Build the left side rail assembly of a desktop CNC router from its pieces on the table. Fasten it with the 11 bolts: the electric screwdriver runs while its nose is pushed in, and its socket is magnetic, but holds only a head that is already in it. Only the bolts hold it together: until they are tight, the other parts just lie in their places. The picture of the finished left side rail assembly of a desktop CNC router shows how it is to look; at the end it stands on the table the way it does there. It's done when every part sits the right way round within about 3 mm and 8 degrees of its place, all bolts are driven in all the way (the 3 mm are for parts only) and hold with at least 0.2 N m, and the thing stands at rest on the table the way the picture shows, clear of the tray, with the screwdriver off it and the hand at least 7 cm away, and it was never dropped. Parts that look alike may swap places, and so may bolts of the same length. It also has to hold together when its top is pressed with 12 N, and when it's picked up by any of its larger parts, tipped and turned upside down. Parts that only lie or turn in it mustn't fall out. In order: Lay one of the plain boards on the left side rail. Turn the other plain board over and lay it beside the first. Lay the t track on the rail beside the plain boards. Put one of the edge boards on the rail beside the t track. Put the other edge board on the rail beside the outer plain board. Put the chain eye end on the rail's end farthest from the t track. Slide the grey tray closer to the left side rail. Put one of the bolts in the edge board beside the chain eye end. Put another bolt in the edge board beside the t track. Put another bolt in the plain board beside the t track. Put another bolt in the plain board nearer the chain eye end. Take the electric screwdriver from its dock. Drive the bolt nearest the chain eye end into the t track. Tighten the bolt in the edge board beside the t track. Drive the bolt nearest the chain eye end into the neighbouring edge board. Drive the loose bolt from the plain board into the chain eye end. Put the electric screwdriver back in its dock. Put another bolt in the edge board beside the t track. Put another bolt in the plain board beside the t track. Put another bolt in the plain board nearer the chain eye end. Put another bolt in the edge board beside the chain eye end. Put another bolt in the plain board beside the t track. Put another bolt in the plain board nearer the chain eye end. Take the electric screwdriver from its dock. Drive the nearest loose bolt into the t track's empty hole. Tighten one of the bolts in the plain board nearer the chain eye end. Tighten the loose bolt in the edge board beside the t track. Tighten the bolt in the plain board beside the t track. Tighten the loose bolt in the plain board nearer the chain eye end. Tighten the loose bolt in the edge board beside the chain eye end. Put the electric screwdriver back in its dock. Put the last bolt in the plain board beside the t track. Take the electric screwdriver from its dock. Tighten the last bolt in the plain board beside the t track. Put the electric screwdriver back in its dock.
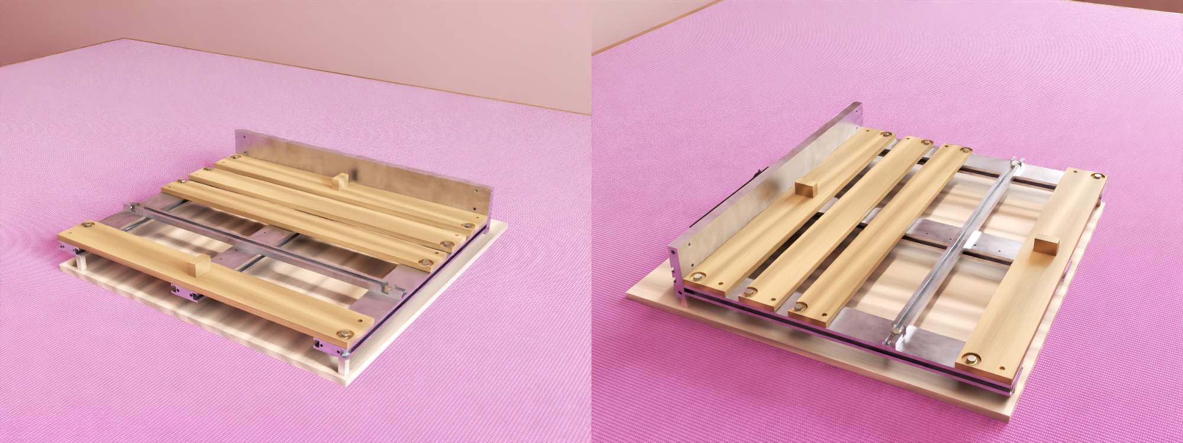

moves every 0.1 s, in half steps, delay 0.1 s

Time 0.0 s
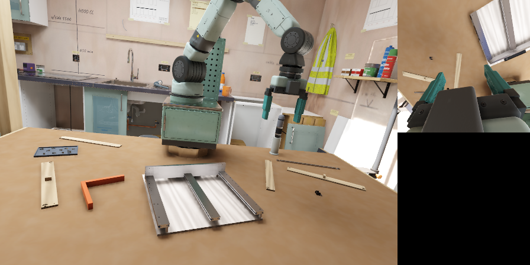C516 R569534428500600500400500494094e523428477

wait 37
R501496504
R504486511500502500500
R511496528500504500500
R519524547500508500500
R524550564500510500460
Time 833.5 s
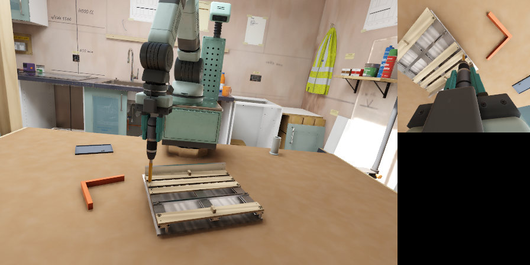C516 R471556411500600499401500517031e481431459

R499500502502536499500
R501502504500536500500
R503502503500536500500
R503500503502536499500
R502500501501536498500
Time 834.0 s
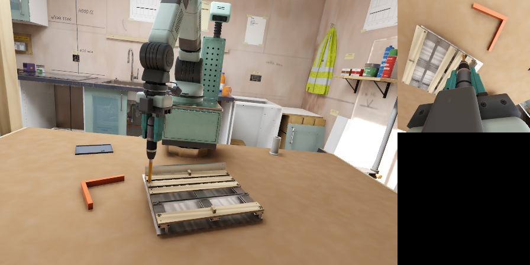C516 R471556412500600499413500549031e484431459

R501502498500536500500
R501502498500536500500
R499502498500536500500
R498498499500530500500
R498498499500504500500
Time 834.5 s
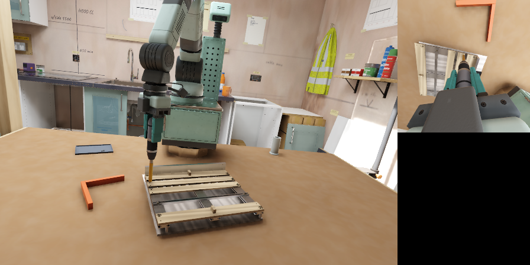C516 R471556412500600499434500575031e487432458

R498500499500478500500
R498502501500466500500
R501502502500464500500
R502502501500462500500
R502502501500464500500
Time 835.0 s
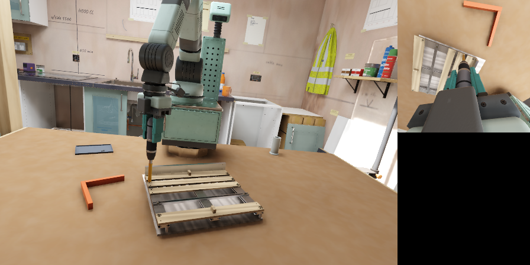C516 R470556412500600499419500559031e485432458

R502502501502464499500
R502502501501464498500
R500502500501464498500
R502502499501464498500
R500500500501464498500
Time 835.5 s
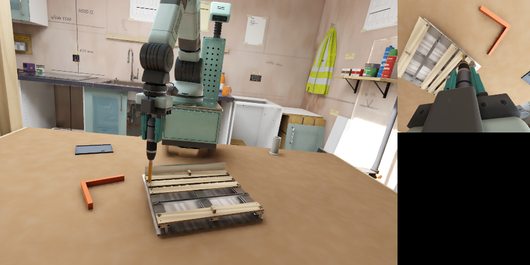C516 R470556412500600500404500529031e482432459

R502502501500462500500
R501502502500464500500
R501500502502464499500
R500500500501464498500
R500500500502466499500
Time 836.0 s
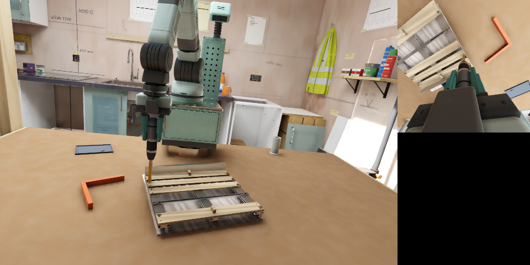C516 R471556412500600499400500495031e479432459

R500500500502480499500
hold
R501500502
hold
hold
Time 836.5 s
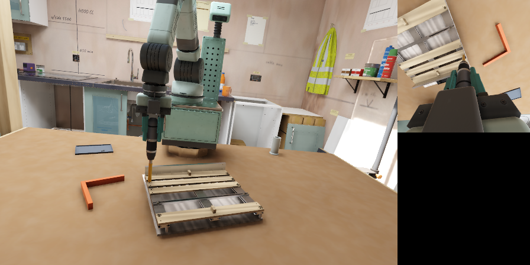C516 R471556412500600499401500483031e478432459

hold
R500504500
R499506498
hold
R500506500500498500500
hold
R500506500
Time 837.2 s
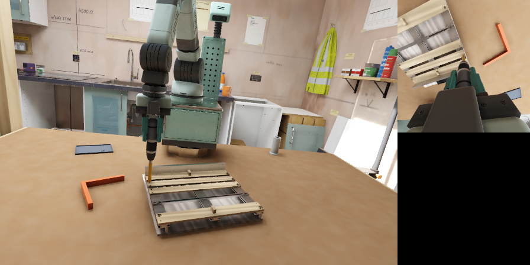C516 R470557411500600500402500483031e477432459

R500508500
hold
hold
hold
R500506500
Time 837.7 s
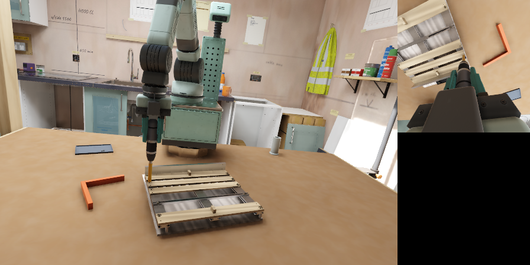C516 R470557411500600500402500482031e477432459

R500508500
hold
hold
hold
R500508500
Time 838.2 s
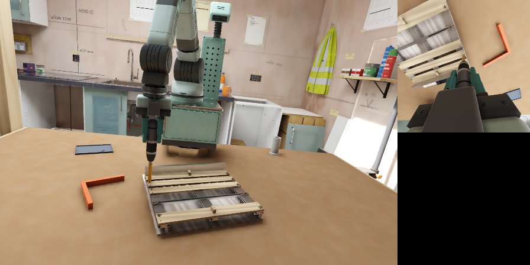C516 R470557411500600500402500482031e477432459

hold
hold
hold
hold
R500508500
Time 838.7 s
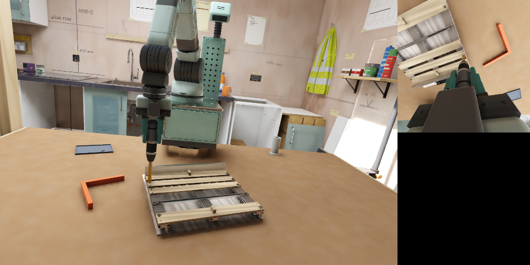C516 R470558411500600500402500482031e477433458

hold
hold
hold
hold
R500508500
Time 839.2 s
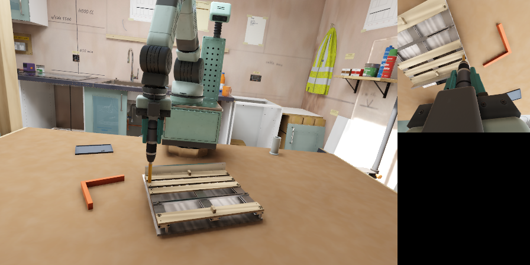C516 R470558411500600500402500482031e477433458

hold
hold
hold
hold
hold
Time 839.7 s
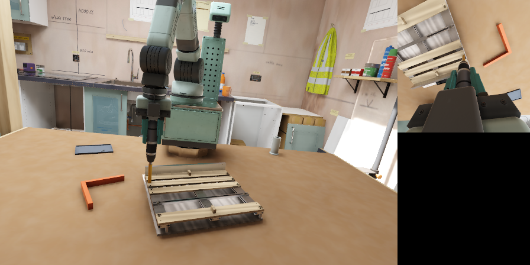C516 R470558411500600500402500482031e477433458

hold
R500508500
hold
hold
hold
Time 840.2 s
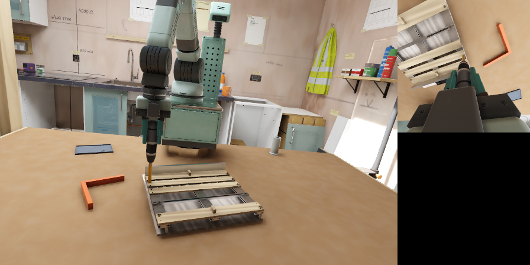C516 R470558411500600500402500482031e477433458

hold
hold
hold
hold
hold
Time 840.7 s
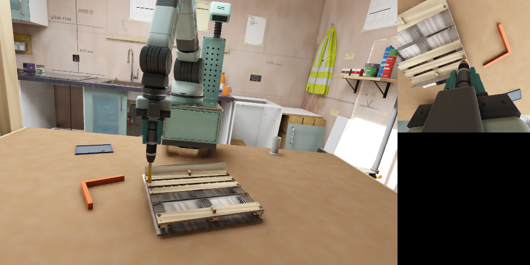C516 R470558411500600500402500482031e477433458

hold
R500504500
R500498500
R500492500
R500490500
R500488500
